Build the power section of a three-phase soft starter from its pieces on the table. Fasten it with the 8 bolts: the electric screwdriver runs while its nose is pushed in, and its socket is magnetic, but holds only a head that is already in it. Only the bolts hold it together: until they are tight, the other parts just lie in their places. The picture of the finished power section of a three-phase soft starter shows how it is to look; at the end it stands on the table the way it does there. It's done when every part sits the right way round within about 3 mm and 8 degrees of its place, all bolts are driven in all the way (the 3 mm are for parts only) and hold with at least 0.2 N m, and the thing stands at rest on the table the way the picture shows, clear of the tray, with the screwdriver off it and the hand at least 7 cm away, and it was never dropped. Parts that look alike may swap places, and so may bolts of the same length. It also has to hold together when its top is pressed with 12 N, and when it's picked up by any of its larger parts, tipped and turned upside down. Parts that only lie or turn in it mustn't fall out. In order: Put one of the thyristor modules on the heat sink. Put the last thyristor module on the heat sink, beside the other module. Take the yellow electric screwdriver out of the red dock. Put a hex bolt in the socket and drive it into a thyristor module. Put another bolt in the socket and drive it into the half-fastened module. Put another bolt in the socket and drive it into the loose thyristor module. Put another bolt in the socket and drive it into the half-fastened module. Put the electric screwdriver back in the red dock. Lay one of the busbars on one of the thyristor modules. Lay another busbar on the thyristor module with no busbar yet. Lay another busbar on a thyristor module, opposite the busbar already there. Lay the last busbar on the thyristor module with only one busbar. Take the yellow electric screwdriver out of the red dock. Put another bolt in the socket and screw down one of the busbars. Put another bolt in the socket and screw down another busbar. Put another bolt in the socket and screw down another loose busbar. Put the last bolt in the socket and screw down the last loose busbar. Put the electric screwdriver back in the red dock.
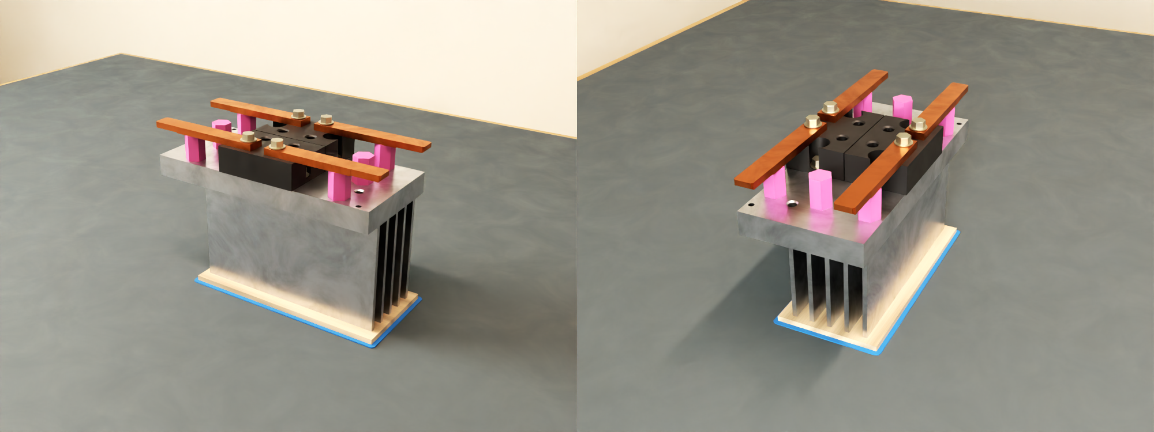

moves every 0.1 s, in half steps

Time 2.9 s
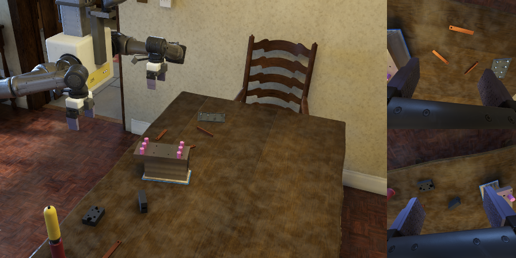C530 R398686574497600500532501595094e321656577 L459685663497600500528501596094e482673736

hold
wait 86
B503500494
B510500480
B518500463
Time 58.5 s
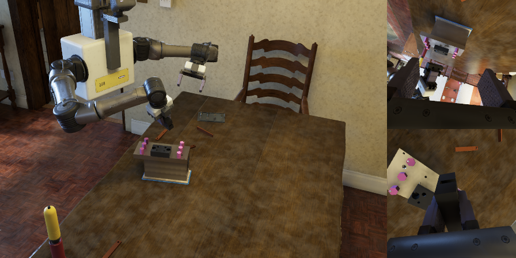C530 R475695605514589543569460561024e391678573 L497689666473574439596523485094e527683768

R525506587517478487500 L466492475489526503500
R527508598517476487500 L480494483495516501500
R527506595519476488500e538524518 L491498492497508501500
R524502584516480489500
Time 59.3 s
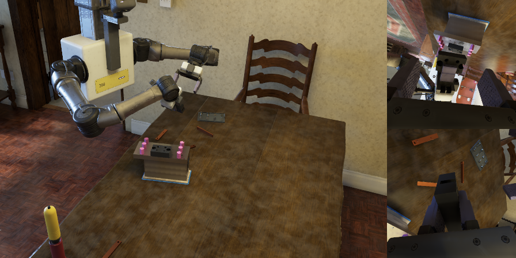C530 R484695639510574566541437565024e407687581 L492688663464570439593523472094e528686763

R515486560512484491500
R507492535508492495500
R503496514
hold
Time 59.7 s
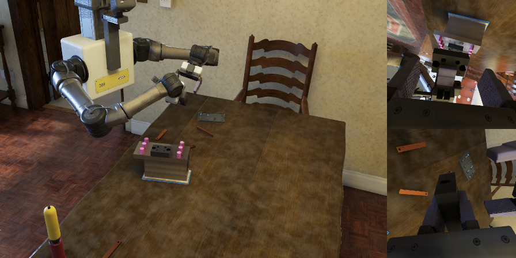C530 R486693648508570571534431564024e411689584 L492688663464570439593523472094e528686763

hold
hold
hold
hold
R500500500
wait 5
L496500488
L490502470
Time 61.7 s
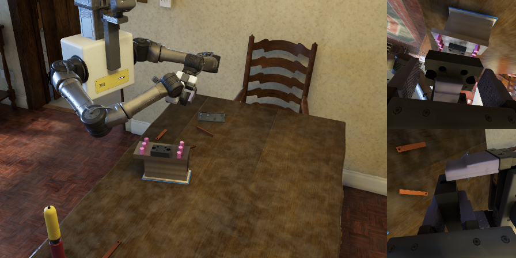C530 R486693648509570571534431564024e411689584 L486694648464570439593523472094e528689748

L495514490
hold
hold
L500500500501500498469
hold
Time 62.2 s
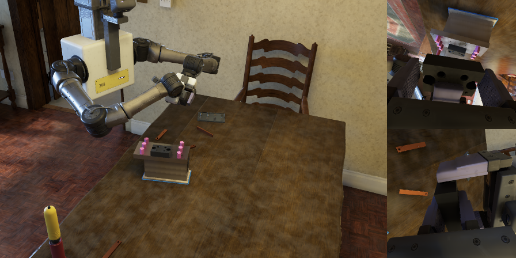C530 R486693648509570571534431564024e411689584 L486696647464571439593523472094e528690747

hold
hold
hold
hold
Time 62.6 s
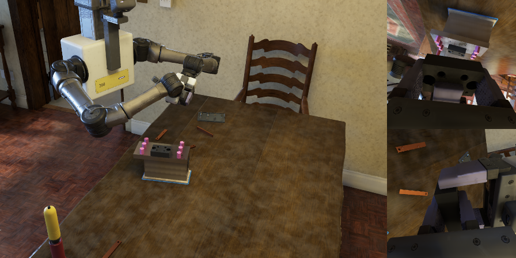C530 R486693648509570571534431564024e411689584 L486696647464571439593523472077e528690747

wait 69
R500500500500500500516
hold
hold
hold
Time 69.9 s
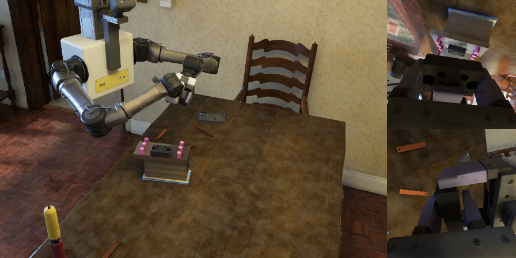C530 R486693648509570571534431564039e411689584 L486696647464571439593523472077e528690747

hold
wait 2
R498492492
R496480479
R494464464
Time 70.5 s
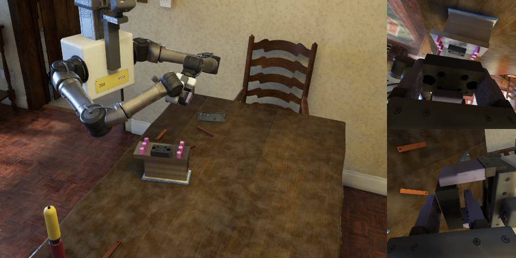C530 R485691646509570571534431564040e411688584 L486696647464571439593523472077e528690747

R491456453
R475462448 L499500497498506499500
R450476451 L497502493498514496500
R431494456 L492504486496526491500
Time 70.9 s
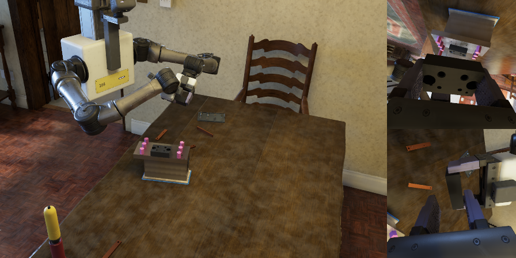C530 R480684636509570571534431564040e405685580 L486696647462571440592521467077e528690746

R424506464e427508466 L489506479492538486500e498498468
R429510471 L488506474490546482500
R434510474 L489506472491550480500
R438510475 L489506475492546481500
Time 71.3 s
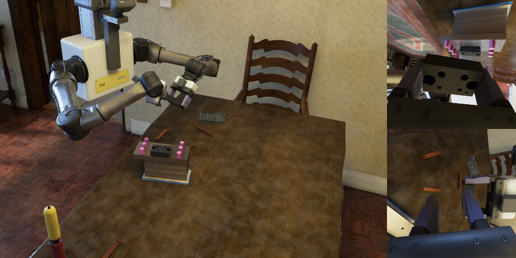C530 R467685631509570571534431564040e391687574 L485697643455572447582510444077e527690738

R438510475 L491506480493538484500
R437510476 L491506483494534487500
R434512474 L492506481494536487500
R433510471e427502486 L492506479492538486500
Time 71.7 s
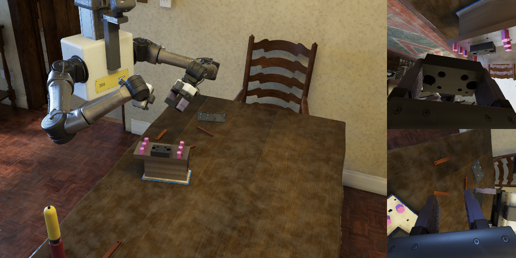C530 R452687625509570571534431564040e377689570 L484699638449575459561498421077e525691730

R438510475 L492506479491540483500
R439508477 L492506481493538484500
R437510476 L494504483494534487500
R434510474 L494506483494534487500
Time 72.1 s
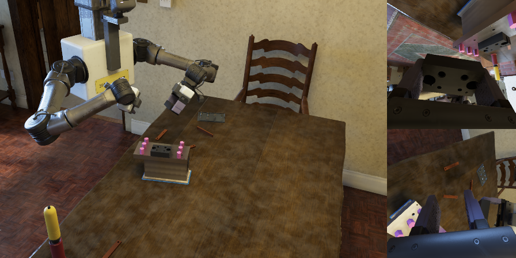C530 R439689620509570571534431564040e362690569 L483700634447579469537488408077e523691721

R434510474 L492508479493540484500
R438510475 L493508477491542483500e484484457
R441510474 L494506480492538486500
R438510475 L494504483494534487500
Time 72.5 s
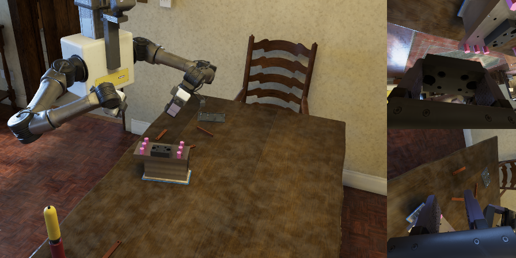C530 R428691615509570571534431564040e347688569 L483702630448583478511481402077e520688713

R434512474 L494508483494534487500
R432508473 L494506480493538484500
R438508475 L493506477491542483500
R437510474 L494506480493540484500
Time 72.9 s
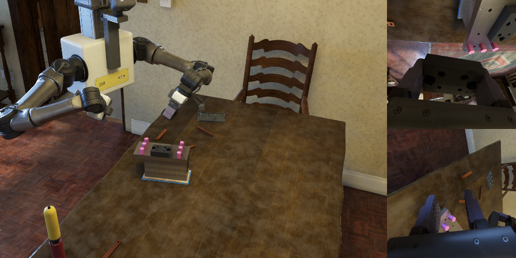C530 R413693609509570571534431564040e331686572 L482703624453588488479476405077e516686705

R430512472 L496504484494532487500
R434510474 L496504484494532487500
R450506479 L495508478492538486500
R471504487 L496508476491542483500
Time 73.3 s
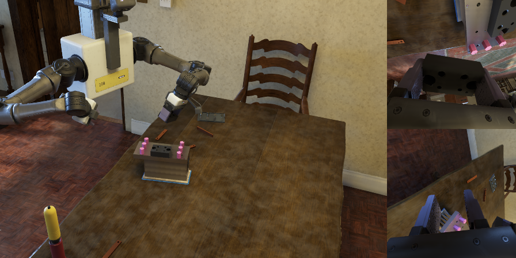C530 R400695604509570571534431564040e317681578 L482704619460591495453475415077e512684698

R488502493 L496506476493538484500
L495504481494536487500
R500500500 L495506481494534487500
L496506479492536486500
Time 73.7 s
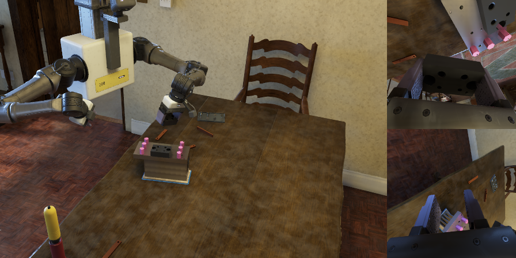C530 R398695603508570571534431564040e316680578 L481705615467595500433477430077e507681691

L496506476491540483500e479478473
L497506477491540483500
L496504479492534486500
L496504479494534487500
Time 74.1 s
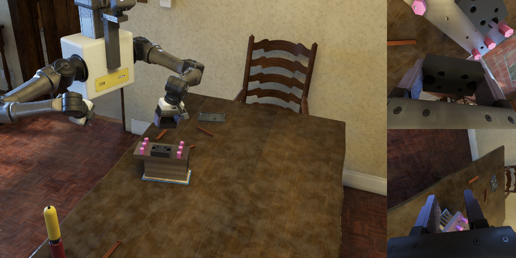C530 R398695603508570571534431564040e316680578 L480706608480598502413483455077e503678686

L496504476492538486500
L494506471491546483500
L494508468491552480500
L494512468491550480500
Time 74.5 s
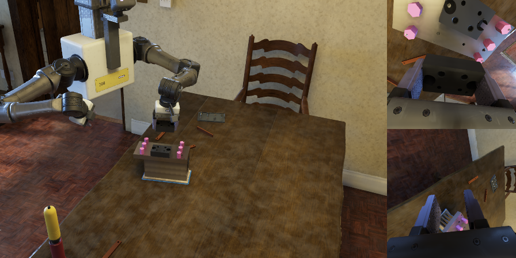C530 R398695603508570571534431564040e316680578 L478707602492600501401492486077e498675681

L497520475491542483500
L498528485493528489500
L500534493
L499526497
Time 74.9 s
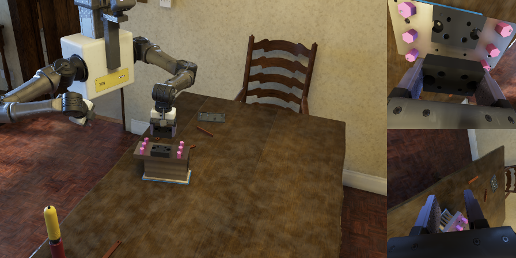C530 R398695603508570571534431564040e316680578 L477711597500600497400500507077e495676679

L500512500
L500502500500500500500
hold
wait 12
L500500500
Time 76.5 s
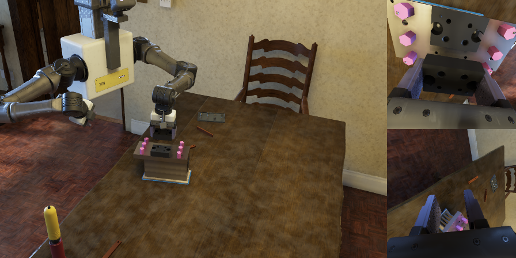C530 R398695603508570571534431564040e316680578 L477714597500600497400500507077e495677679

L500512500
L500528500
L502538501
L502538501
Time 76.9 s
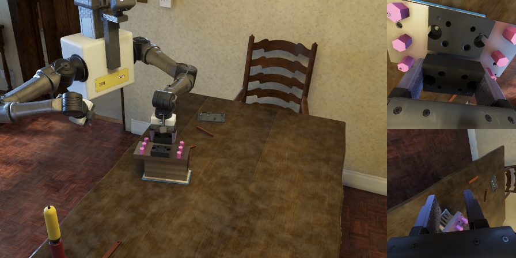C530 R398695603508570571534431564040e316680578 L477719597500600497400500507077e496680679

L500532500500498500500
L499526497
L499518497
L501514498
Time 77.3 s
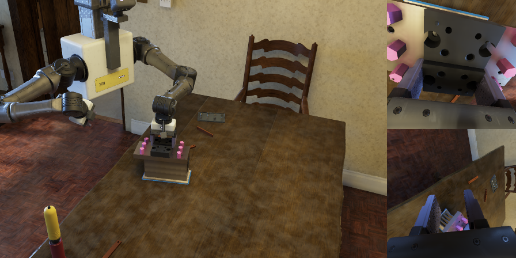C530 R398695603508570571534431564040e316680578 L477724597500600497400500506077e495683679

L500510500
L500510500
hold
L500504500
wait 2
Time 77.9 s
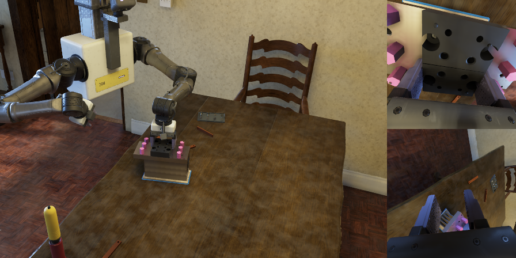C530 R398695603508570571534431564040e316680578 L477726597500600497400500506077e495684679

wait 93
L500502500500500500514
L500502500500500500513
hold
hold
hold
hold
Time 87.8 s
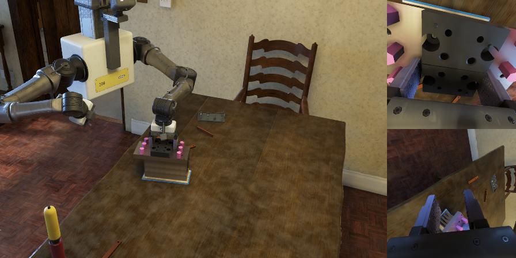C530 R398695603508570571534431564040e316680578 L477726597500600497400500506090e495684679

R500500500500500500535
R499500490504506500500
R496502479509516501500 L500498500
R492502463515528502500 L500484500
